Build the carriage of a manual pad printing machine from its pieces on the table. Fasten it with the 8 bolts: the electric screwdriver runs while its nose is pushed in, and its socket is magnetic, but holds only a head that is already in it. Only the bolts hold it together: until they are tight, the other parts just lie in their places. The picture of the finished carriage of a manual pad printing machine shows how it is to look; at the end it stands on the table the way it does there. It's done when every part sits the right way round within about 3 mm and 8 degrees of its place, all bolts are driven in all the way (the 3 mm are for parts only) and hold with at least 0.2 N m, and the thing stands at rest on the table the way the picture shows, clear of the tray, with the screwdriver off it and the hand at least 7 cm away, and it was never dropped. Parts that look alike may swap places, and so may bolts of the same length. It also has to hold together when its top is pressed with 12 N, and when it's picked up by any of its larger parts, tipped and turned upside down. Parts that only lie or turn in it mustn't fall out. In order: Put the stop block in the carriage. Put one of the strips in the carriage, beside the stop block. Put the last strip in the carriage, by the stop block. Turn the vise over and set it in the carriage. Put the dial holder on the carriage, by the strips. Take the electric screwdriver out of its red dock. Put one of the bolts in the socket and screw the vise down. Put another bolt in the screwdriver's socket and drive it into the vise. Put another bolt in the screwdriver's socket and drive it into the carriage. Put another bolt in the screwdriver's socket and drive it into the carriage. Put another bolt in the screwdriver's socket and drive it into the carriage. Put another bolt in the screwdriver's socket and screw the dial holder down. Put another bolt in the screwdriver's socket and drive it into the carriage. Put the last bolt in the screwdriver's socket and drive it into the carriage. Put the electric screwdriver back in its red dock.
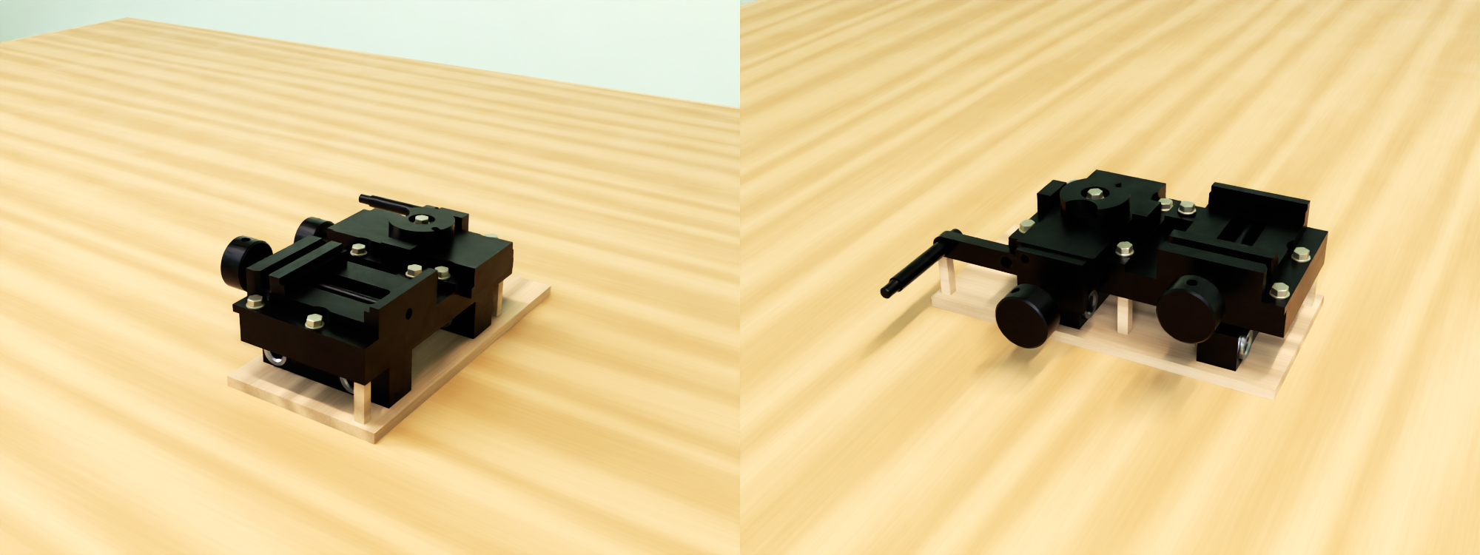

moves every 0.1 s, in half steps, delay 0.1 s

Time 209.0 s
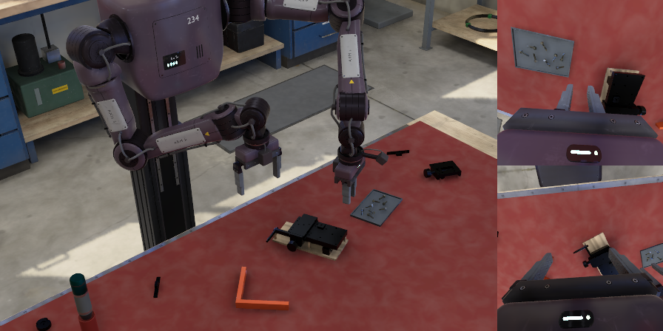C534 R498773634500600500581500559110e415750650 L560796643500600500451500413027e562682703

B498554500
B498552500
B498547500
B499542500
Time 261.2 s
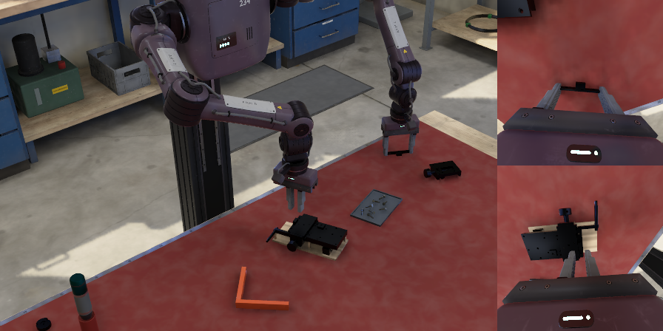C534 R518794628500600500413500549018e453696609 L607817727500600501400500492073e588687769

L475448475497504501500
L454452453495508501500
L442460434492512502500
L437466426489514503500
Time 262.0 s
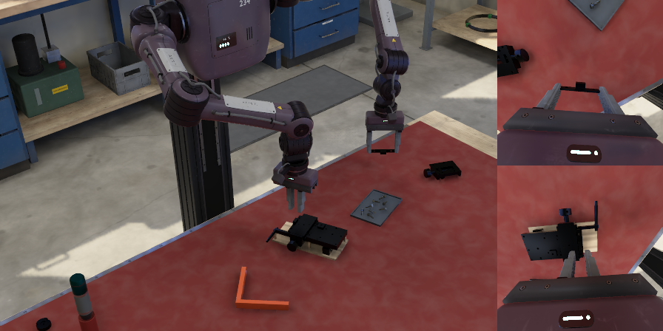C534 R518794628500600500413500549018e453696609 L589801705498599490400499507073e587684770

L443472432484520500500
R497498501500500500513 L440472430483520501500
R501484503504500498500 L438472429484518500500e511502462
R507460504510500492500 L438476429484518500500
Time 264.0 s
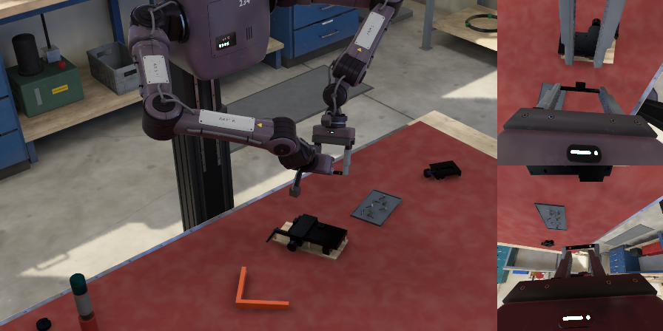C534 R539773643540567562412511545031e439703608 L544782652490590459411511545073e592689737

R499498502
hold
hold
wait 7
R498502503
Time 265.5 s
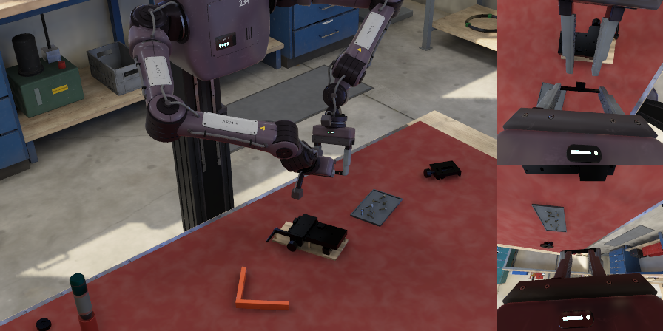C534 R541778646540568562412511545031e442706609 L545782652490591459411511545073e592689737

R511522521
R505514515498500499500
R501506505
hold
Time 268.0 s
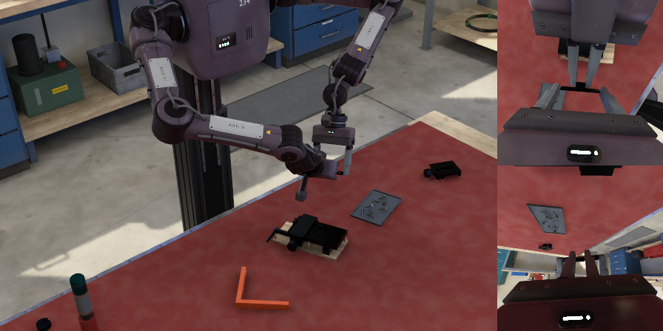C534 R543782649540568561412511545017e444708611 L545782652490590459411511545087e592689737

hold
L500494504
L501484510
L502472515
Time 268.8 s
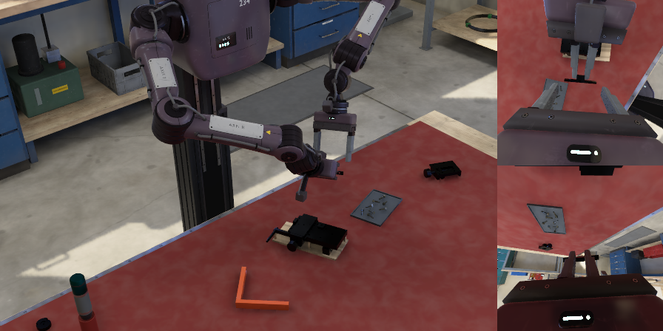C534 R543782649540568561412512545017e444708611 L546770658490590458411511545083e592684746

hold
L497498501
hold
hold
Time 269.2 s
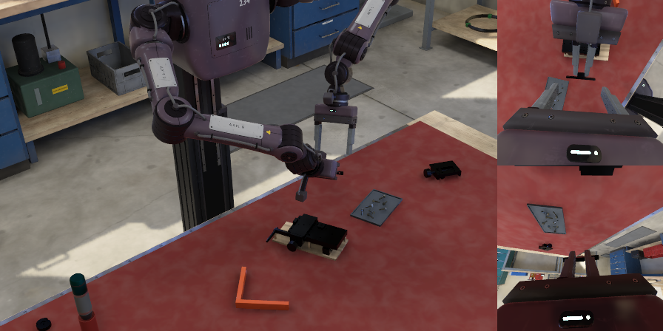C534 R543782649540568561412511545017e444708611 L546769659490590459411511545083e592683747

hold
hold
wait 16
R497492501498500499500
R495476492495498497500
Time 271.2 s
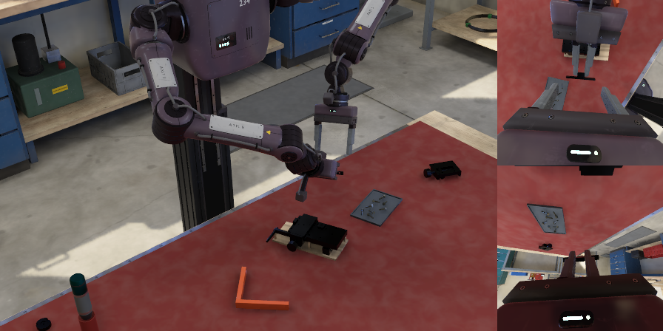C534 R543782650540568561412512545017e444708611 L546769659490590459411511545083e592683747

R494468480486492492500
R487488464466478484500
R481514455447466475500
R479522457441460473500
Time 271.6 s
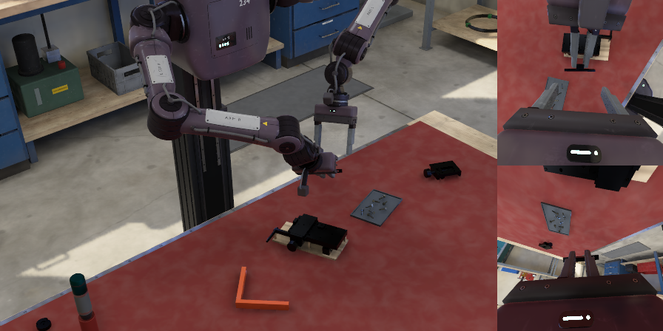C534 R541780642541577549409532525017e441702608 L546769659490590459411511545083e592683747

R479522461438458479500e498464487
R482522463436454482500
R484522465437452487500
R484520465439450493500
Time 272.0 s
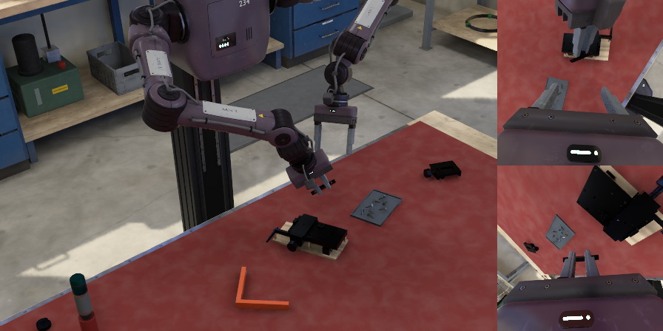C534 R538785634540589524415545474017e442694605 L546769659490590459411511545083e592683747

R482520463439448496500
R482522463441448501500
R482526461440450506500e539472505
R481528462445452509500
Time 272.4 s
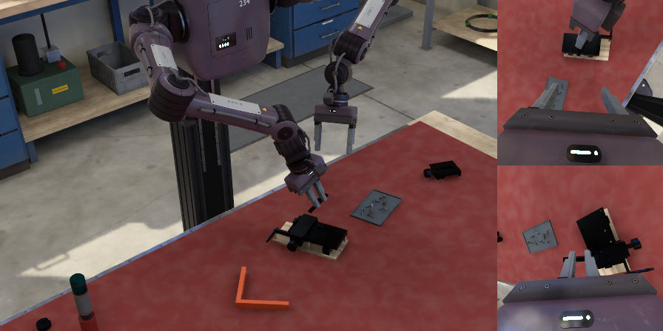C534 R534791625535593496435521427017e448688606 L546769659490591459411511545083e593683747

R482532468456458511500
R488536478474476508500
R493532489489490503500
R496518495
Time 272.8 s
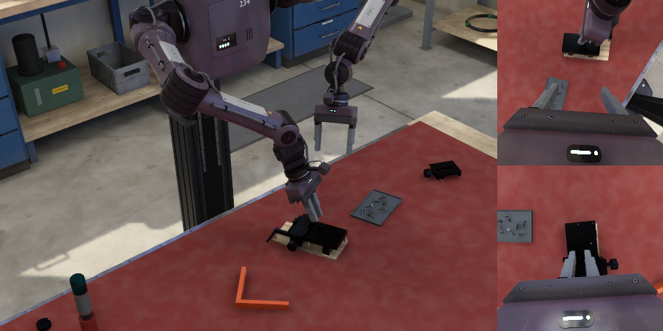C534 R532798620532593483451501413017e453688607 L546769659490590459411511545083e593683747

hold
hold
hold
hold
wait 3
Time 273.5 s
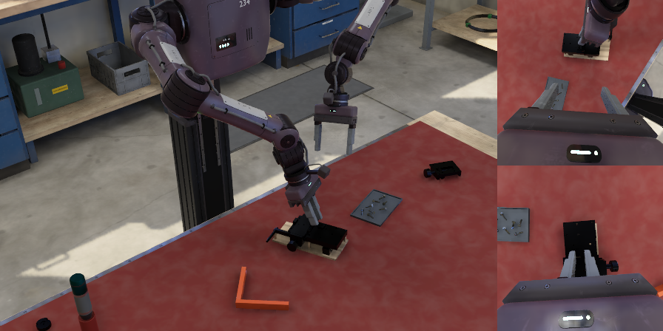C534 R532799620533593482452500412017e453689608 L546769659490590459411511545083e592683747

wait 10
R497502501
R497508501
R496510500
R495510501
R497510501
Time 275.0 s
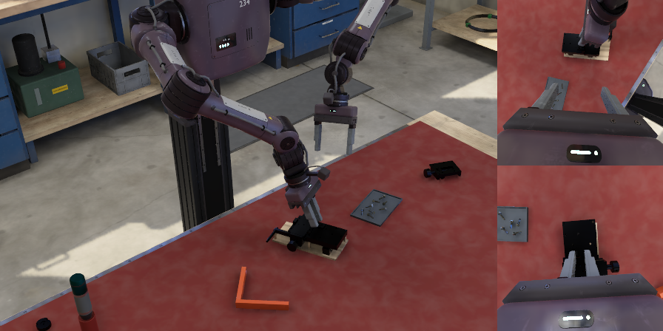C534 R532801620533593482452500412017e454690608 L546769659490590459411511545083e593683747

R499508502
R497504501
hold
R497502501
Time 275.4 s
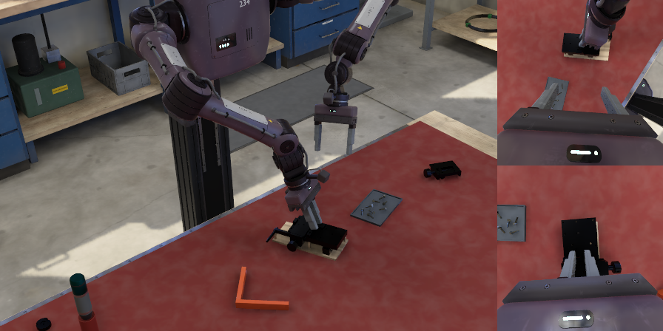C534 R532803620533593482452500412017e454691608 L546769659490590459411511545083e593683747

R497504501
R497504501
R499504502
hold
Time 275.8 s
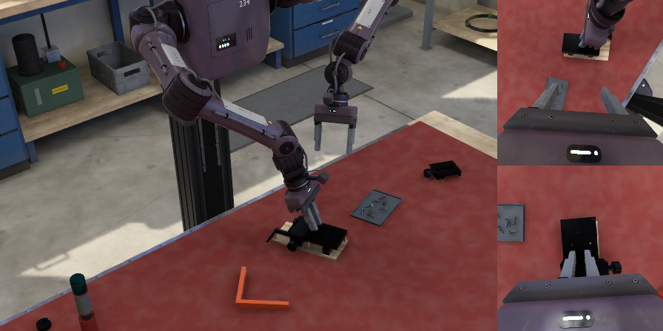C534 R532804620532593482452500412017e454692609 L546769659490590459411511545083e592683747

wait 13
R500502500500500500514
R500502500500500500511
hold
hold
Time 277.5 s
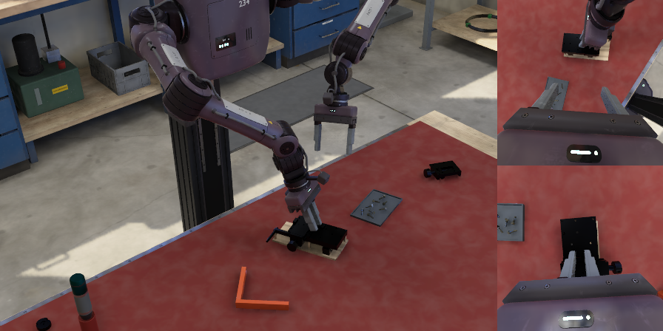C534 R532804620532593482452500412017e454692609 L546769659490590459411511545083e593683747

hold
hold
R497494501
R498480503
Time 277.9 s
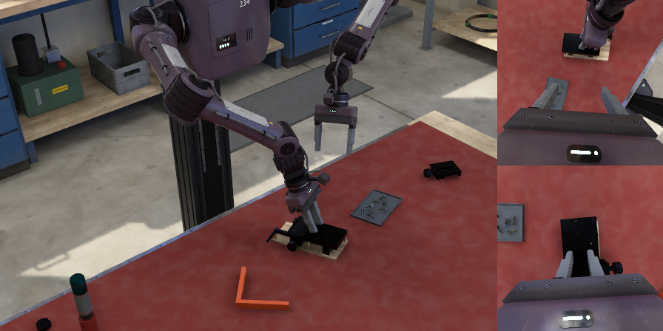C534 R532804620532593482452500412028e454692609 L546769659490590459411511545083e592683747

R498466503
R498454503
R498452503
R498472503
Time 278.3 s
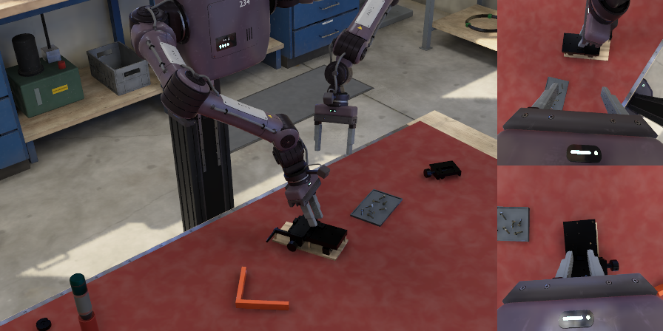C534 R532796620533593482452500412028e453687607 L546769659490590459411511545083e593683747

R497492501
hold
hold
hold
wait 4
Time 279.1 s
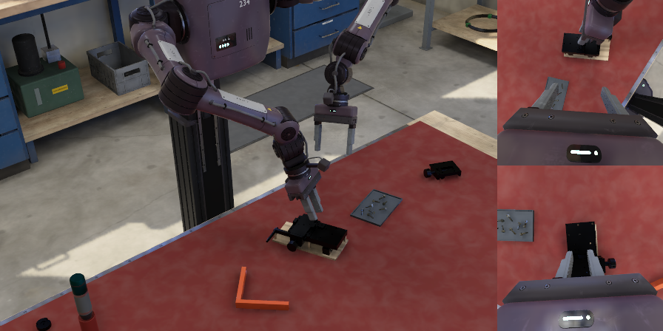C534 R532794621532593482452500412028e453686607 L546769659490590459411511545083e593683747

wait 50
L497498501500500500508
L515504509502498501500e499492509
L541512521504496500500
L563518531506492501500
L576522540510488504500
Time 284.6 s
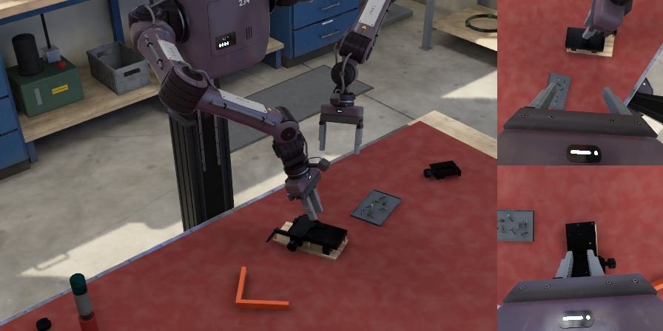C534 R532794621532593482452500412028e453686607 L555771663491592461410509542091e592682753

L583526541511484505500
L584530540512482503500
L584530540514482504500
L582526538515480502500
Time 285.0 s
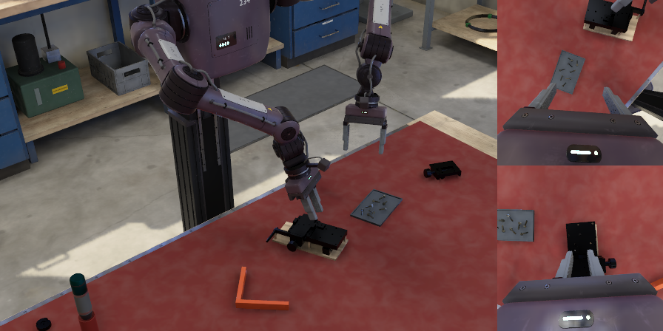C534 R532794621532593482452500412028e453686607 L572777671492594468405503532091e591682760

L583526541515478502500
L584526547515478502500
L583528544516478500500
L580530537516478500500e506500475
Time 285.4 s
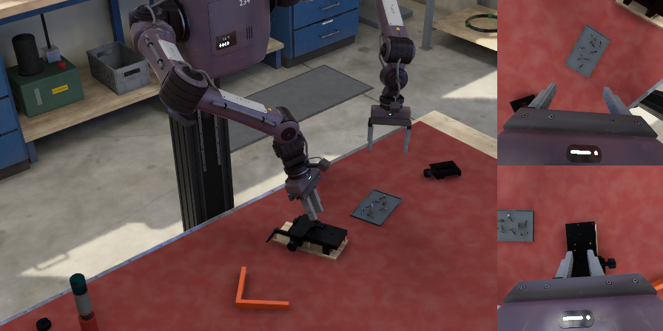C534 R532794621532593482452500412028e453686607 L591783680494597478401498516091e590682762

L582530534514478499500
L584530535514478499500
L580530542514478499500
L582522543514480497500
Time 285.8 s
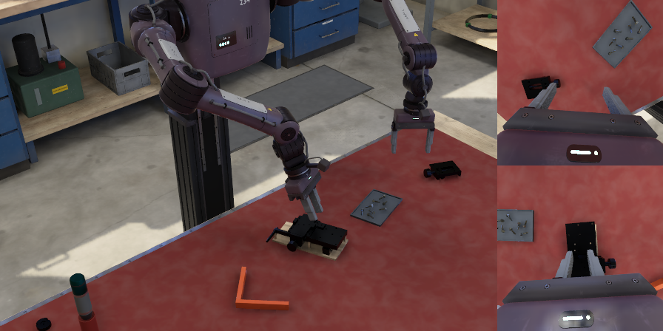C534 R532794621532593482452500412028e453686607 L612792689496599489400496497091e591684756

L583522544512480496500
L582524543511482497500
L576528540508486498500
L569532537508488498500
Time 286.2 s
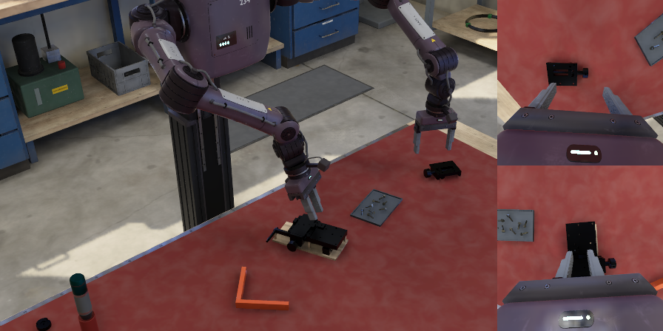C534 R532794621532593482452500412028e453686607 L631798699499600497401498483091e592687749

L547536526507492497500
L520538513
L502526504
L497508501
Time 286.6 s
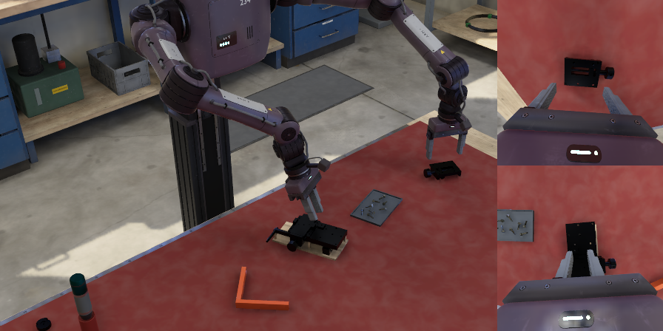C534 R532794621532593482452500412028e453686607 L638806702499600500402499480091e591692742

hold
hold
hold
hold
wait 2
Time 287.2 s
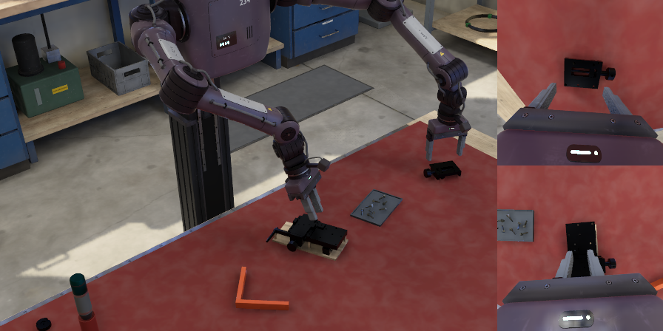C534 R532794621532593482452500412028e453686607 L638806702500600500402500480091e591693742

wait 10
L497502501
L496516500
L495530497
L495536497
L494532499
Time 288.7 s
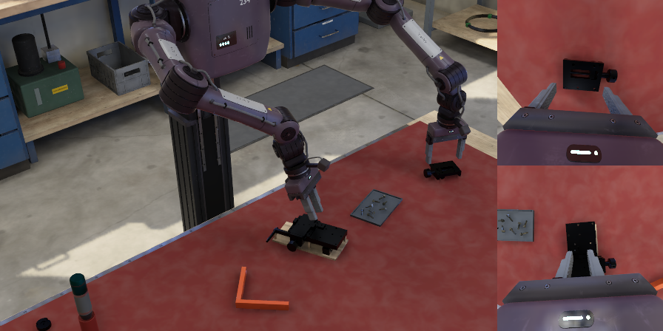C534 R532794621532593482452500412028e453686607 L638811701500600500402500480091e590697738

L495522497e495518474
L495512497
L497504498
hold
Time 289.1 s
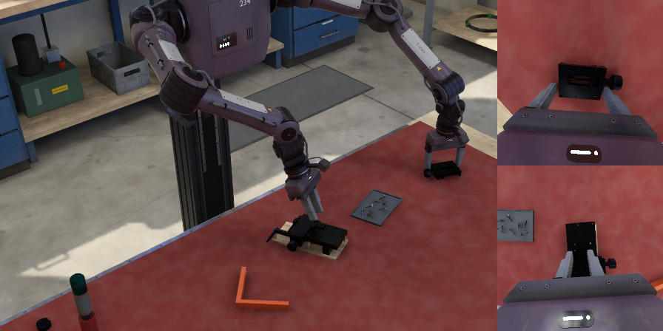C534 R532794621532593482452500412028e452686607 L637816701500600500402500480091e589699736

L497498501
L497498501500500500460
L497496501500498500460
L497496501500498500460
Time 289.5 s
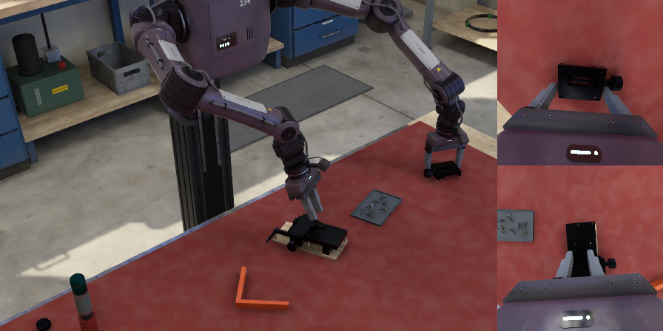C534 R532794621532593482452500412028e452686607 L637816701499600500402499479091e589699735

hold
hold
L496496502500500500460
L496496502500500500490
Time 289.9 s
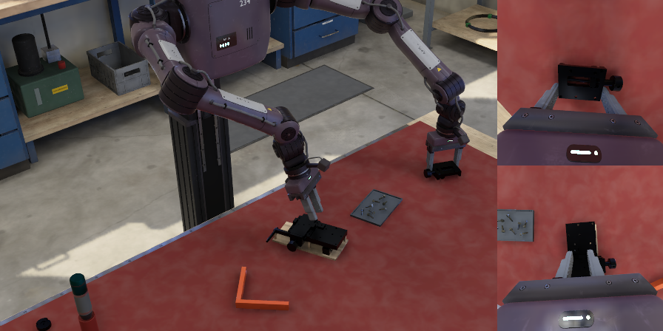C534 R532794621532593482452500412028e452686607 L637816701499600500402499479078e589699735

L496496502500500500490
L496496502500500500490
hold
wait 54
L491482499
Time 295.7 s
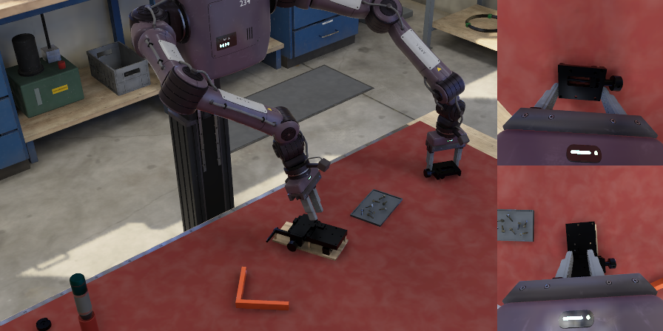C534 R532794621532593482452500412028e452686607 L637816701499600500402499479078e589699735

L486456496498496503500
L463444484494490510500
L430450469491482518500
L412458460490474527500
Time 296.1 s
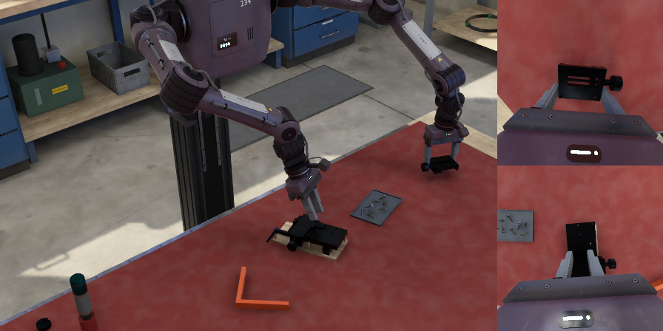C534 R532794621532593482452500412028e452686607 L632808698494600498404494474078e591694740

L412464460490470531500
L415470462491470534500
L418474462491468537500
L419474460492468540500
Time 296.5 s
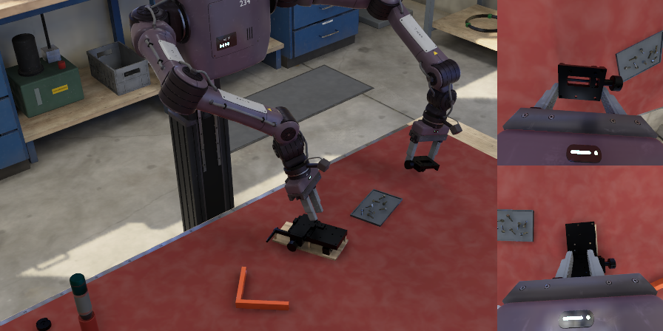C534 R532794621532593482452500412028e452686607 L611801688469594485419466452078e591693746

L421476464494468541500
L422474466496468545500
R497498501500500500536 L423474469500468547500
R495488504503500495500 L424472467501470548500
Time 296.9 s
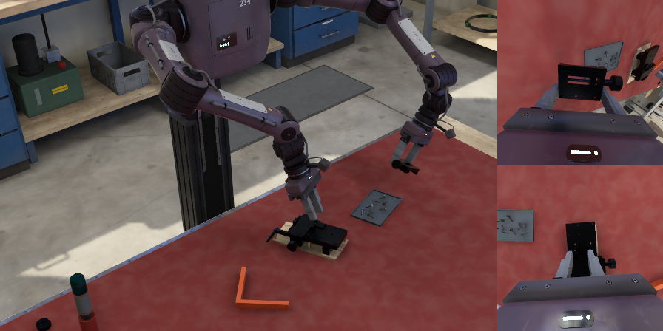C534 R532794621532593482452500412028e452686607 L597797682448582474444445438078e590696747

R492472509507500488500 L426472464503472549500
R487470518517500475500e434492481 L426472464506476548500
R486480527530500459500 L425472466506478548500
R486486531536500452500 L424472467507480549500
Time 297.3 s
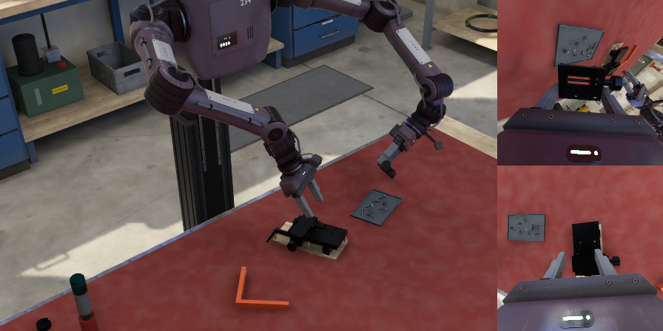C534 R530789624549587494454520414064e438686603 L579791673426556463486433427078e588703743

R487486532540500450500 L424472467509482550500e487536483
R491484530541498448500e416542507 L427470467510484548500
R492484528543496449500 L429470471510488548500
R493482526544494452500 L426468468511490547500
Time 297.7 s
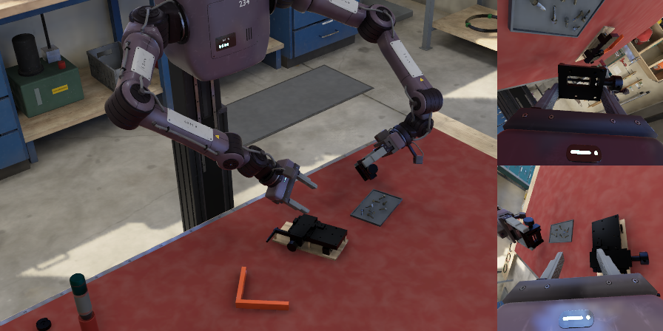C534 R529786631577561519470561427064e418694604 L563785665414529457519441422078e585711741

R489484529545492453500 L422470466512492545500
R487482532547490454500 L422470466510496541500
R485482536548488457500 L426468464508498537500
R499484539539488463500 L437472469506498529500
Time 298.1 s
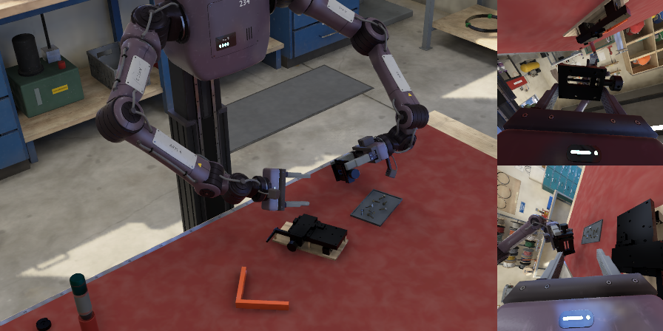C534 R526782637589522540499588453064e413708610 L547779657411504455539458418078e579720738

R518488544528490473500 L451480477505500519500
R533492541517494484500 L470488488503500511500
R536498529 L486492496
R526500516501500498500 L497496501499500502500
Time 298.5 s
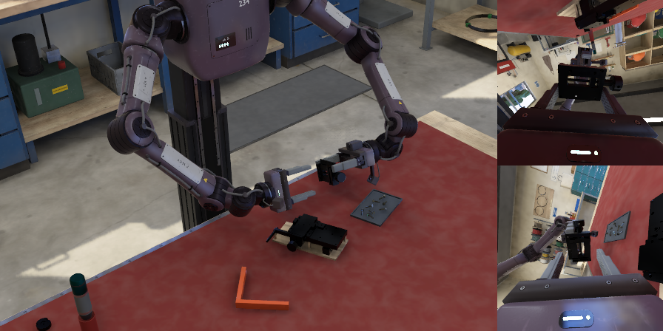C534 R533780645589504546514593466064e419718614 L540777653411497455543464417078e576724738

R509500508
hold
hold
L496496502
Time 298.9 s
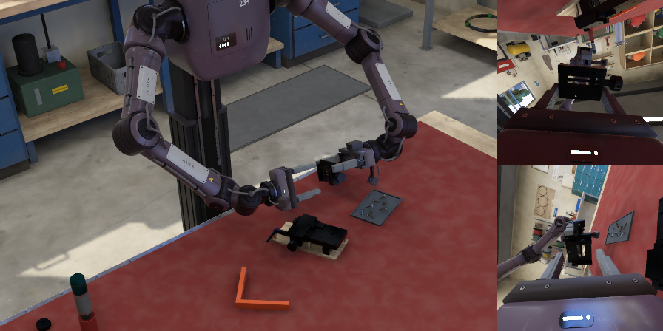C534 R534781646589504546514593466064e420718615 L540777653411496455543464417078e576724737

hold
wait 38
R499498502
R510498506
R525498513
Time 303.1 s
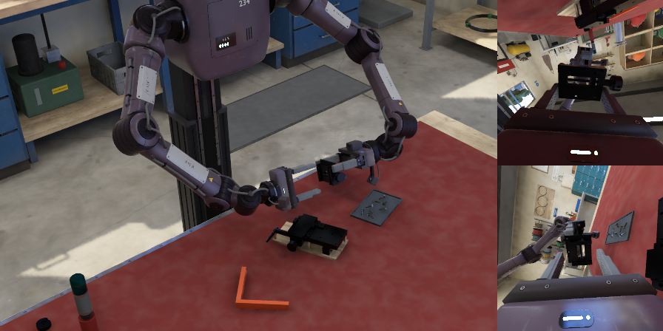C534 R535781646589504546514593466064e421719615 L540777653411497455543464417078e576724737

R533500515503500499500
R534500516e535512508
R528500515
R518500509
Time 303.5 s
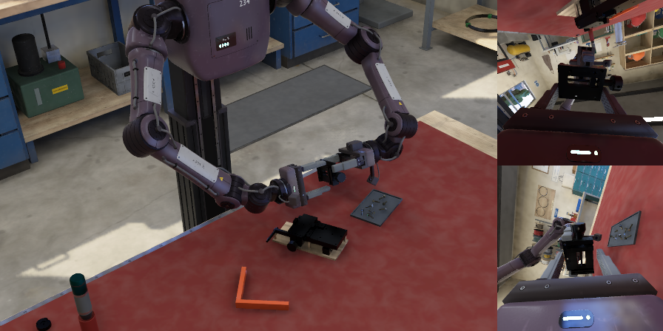C534 R542781649589503546514593467064e427721616 L540777653411497455543464417078e576724737

R509498505
hold
hold
R497498501500502500460
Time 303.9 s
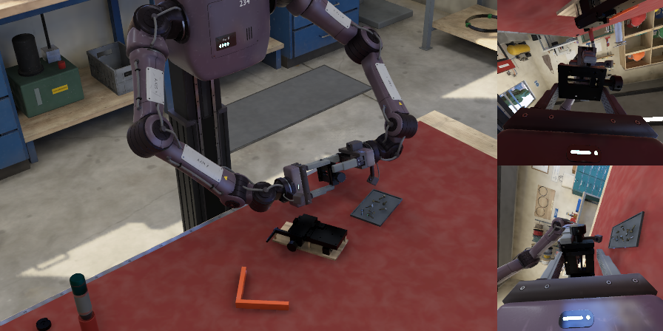C534 R544781650589503546514593467064e428721616 L540777653411497455543464417078e576724737

R497500501500502500460
R497500501500500500460
hold
R499498502498500499460
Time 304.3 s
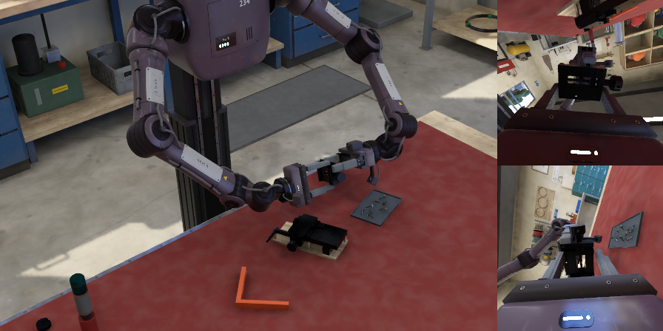C534 R544781650589503546514593467051e428722616 L540777653411497455543464417078e576724737

R499498502498500499490
R498498503500500500490
R496498502500500500490
hold
hold
R499498502
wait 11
L497498501500500500514
L497498501500500500509
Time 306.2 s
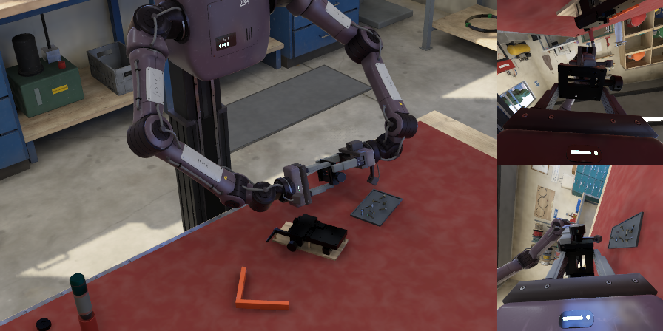C534 R544781650589503546514593467051e428722617 L540777653411496455543464417078e576724737

hold
hold
hold
L503498507
